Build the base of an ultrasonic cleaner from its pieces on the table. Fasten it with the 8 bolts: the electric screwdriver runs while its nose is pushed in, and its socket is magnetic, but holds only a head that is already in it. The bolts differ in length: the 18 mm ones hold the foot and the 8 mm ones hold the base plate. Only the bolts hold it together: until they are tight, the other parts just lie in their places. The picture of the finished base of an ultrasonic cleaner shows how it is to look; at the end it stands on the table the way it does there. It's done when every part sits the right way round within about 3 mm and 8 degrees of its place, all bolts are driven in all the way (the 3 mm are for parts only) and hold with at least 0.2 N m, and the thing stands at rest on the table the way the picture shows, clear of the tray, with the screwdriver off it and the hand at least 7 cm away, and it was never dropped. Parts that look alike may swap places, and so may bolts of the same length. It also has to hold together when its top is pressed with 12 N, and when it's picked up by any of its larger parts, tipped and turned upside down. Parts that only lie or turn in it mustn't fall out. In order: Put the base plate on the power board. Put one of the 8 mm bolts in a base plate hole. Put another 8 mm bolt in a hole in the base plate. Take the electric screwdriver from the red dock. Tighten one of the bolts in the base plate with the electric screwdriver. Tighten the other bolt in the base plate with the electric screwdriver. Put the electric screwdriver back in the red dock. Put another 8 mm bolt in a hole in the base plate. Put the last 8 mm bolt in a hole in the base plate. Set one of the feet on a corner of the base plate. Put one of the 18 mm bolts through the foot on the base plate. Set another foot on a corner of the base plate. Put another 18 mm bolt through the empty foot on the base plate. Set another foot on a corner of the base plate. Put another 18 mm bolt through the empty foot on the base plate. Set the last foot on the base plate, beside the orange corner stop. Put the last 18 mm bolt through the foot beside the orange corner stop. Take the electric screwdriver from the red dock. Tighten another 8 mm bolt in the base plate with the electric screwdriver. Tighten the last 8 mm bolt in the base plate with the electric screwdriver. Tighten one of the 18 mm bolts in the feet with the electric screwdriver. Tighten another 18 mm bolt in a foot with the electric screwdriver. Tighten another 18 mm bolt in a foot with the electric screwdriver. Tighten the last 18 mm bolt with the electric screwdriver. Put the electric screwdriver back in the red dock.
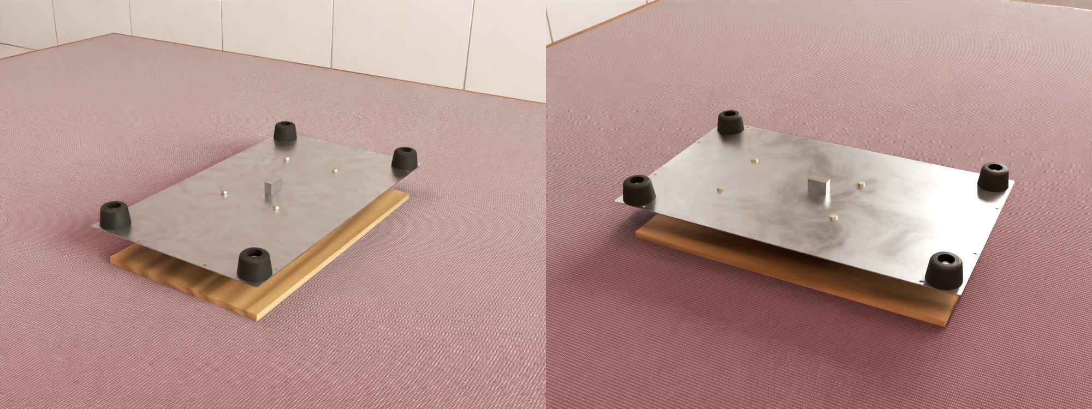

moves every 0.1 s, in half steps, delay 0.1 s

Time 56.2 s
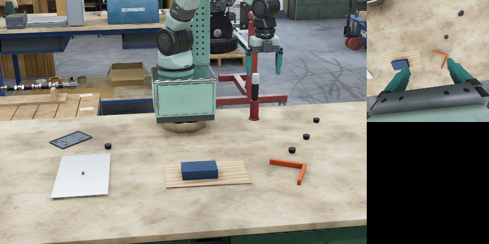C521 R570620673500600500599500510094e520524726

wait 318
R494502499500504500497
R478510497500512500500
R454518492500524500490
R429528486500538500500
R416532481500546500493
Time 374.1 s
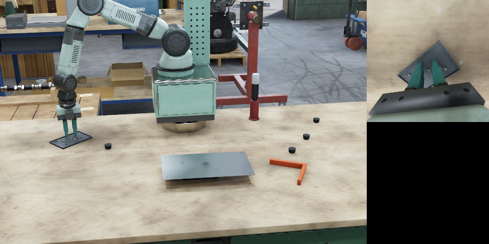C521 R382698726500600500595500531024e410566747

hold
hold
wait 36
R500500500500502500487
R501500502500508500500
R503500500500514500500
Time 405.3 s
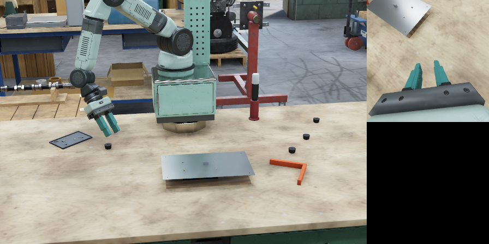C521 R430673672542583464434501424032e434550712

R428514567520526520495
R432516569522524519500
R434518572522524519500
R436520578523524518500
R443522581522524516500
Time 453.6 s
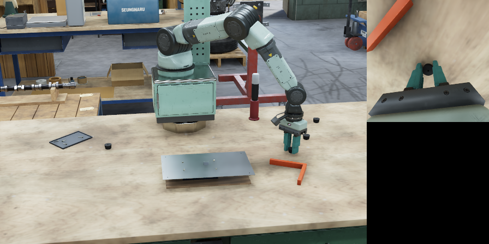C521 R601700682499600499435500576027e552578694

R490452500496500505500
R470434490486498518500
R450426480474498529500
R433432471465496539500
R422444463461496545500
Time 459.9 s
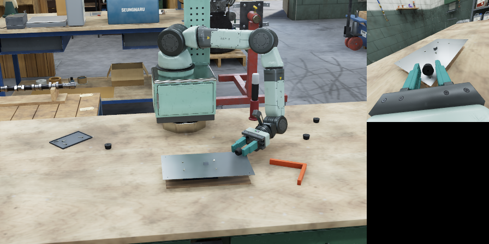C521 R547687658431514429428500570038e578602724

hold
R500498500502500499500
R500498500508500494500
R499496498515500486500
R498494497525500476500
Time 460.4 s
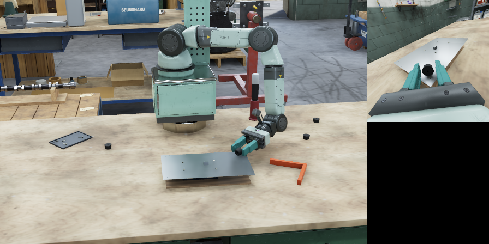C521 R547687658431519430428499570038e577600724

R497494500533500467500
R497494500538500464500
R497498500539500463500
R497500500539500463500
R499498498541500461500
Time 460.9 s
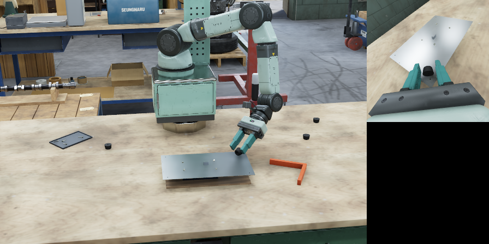C521 R546686658447564445428499569038e564571712

R500500500541500461500
R500500500540500460500
R499504498539500463500
R499508498539500463500
R500508497539500463500
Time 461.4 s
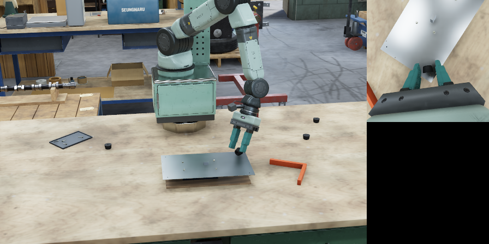C521 R546687658476594475428500569038e538556695

R502510499539500463500
R500510500541500461500
R501508502539500463500
R501506502534500469500
R501506502528500474500
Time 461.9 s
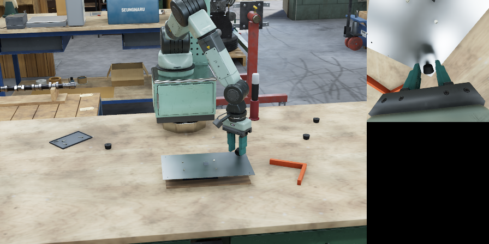C521 R547688658509599509427500569038e499564675

R501506502522502479500
R501502502515500486500
R501502502508500494500
hold
hold
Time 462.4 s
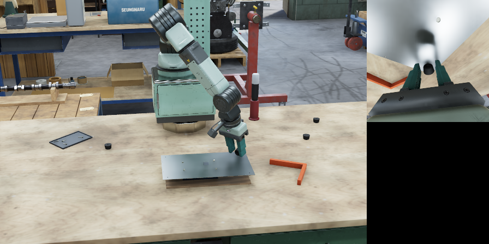C521 R547689658520596521428500569038e487572671

hold
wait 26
R500504500
R500506500500502500500
R499504498
R499502498500500500496
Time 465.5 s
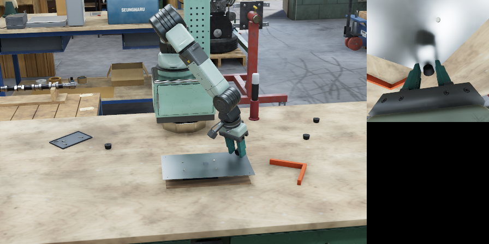C521 R547690658520596521428500570038e487573671

hold
hold
R500500500500500500496
hold
R500500500500500500496
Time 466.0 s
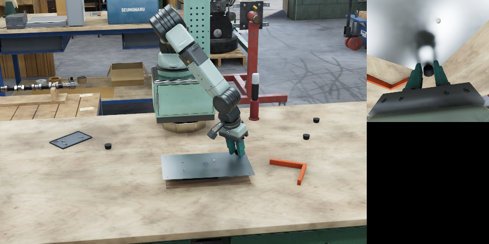C521 R547690658520596521428500569030e487573671

hold
R500500500500500500496
hold
R500500500500500500496
hold
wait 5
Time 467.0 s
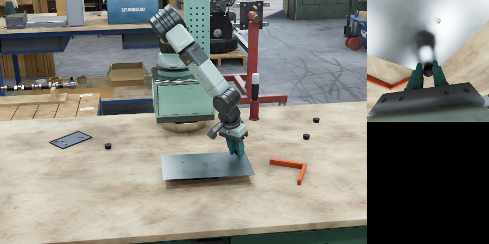C521 R547690658520596521428500569026e487573671

R500500500498500501500
R498496501492500509500
R498492501483500518500
R499488498472500526500
R499486498465500534500
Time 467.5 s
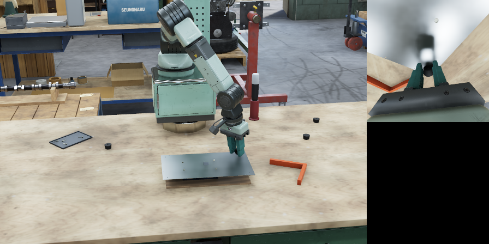C521 R547689658508599509428500570026e500564675

R500488500461498537500
R500490503459500539500
R501490504459500539500
R502490503460500540500e650508600
R504490502460500540500
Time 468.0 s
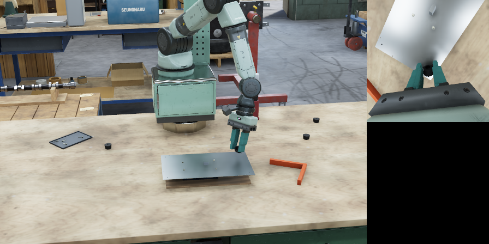C521 R547686659477594476428500569026e534556693

R504492502459500539500
R504492505457500540500
R504494505459500539500
R506498505459500539500
R506500505459500539500
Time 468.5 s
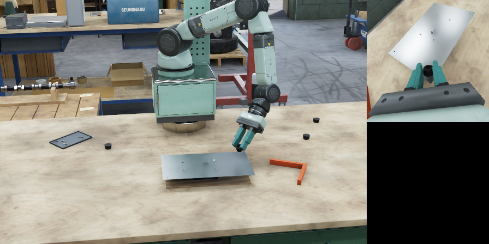C521 R548684660445562443428500570026e567572718

R508504507459500539500
R508506507462500536500
R506506508468500531500
R505504506475500526500
R504504505482500519500
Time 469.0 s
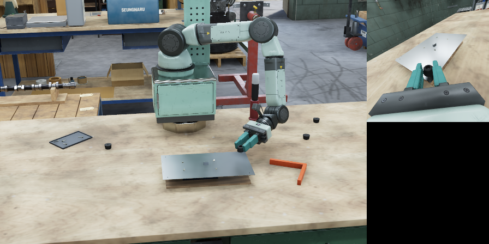C521 R549685661432524430428500570026e578593728

R502504503488500511500
hold
hold
hold
hold
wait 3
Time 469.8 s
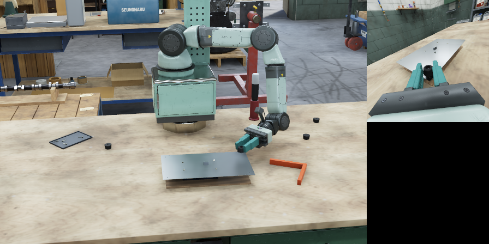C521 R550686662431514429428500570026e579601730

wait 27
R500502500498500501500
R500506500500500503500
R500506500
R499506498
hold
hold
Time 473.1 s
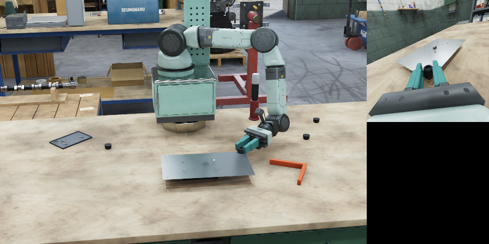C521 R550687662431513429428499570026e580603730

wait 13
R501500502
R501502502
hold
hold
R500502500
hold
hold
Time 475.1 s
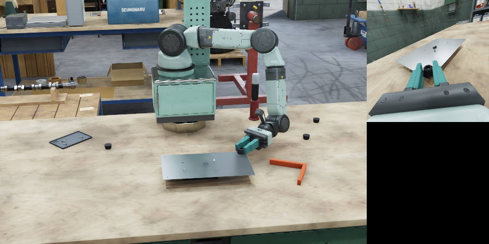C521 R550688662431513429428499570026e580604730

hold
R500502500
hold
hold
hold
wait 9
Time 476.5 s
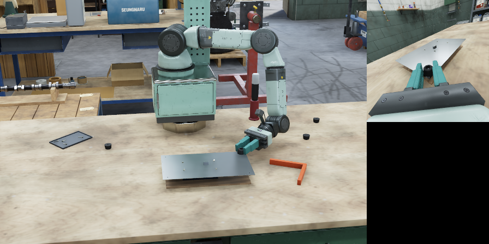C521 R550688662431513429428499570026e580604730

hold
hold
hold
hold
hold
hold
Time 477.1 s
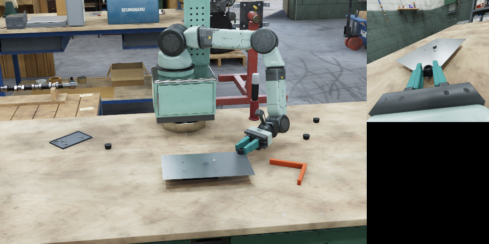C521 R550688662431513429428499570026e580604730

hold
hold
hold
hold
hold
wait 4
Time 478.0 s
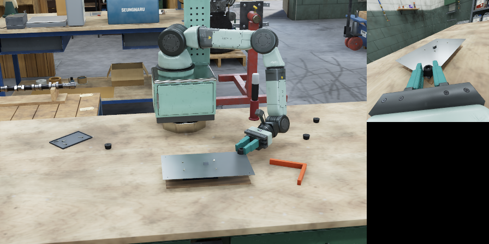C521 R550688662431513429428499570026e580604730

hold
hold
hold
hold
R500500500500500500516
hold
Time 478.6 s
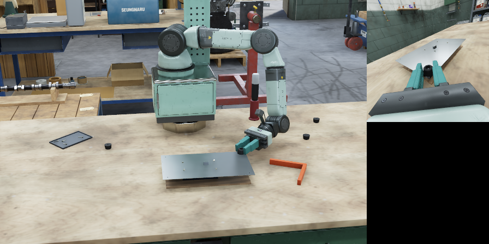C521 R550688662431513429428499570026e580604730

hold
hold
hold
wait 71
R500498500
R498482501
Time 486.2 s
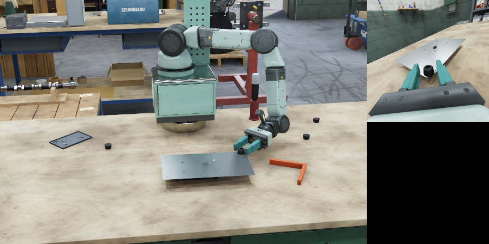C521 R550688662431513429428499570042e580604730

R494464499502502499503
R471458494504518495500
R436460488508538491497
R412468483510550487500
R406478481511554484493
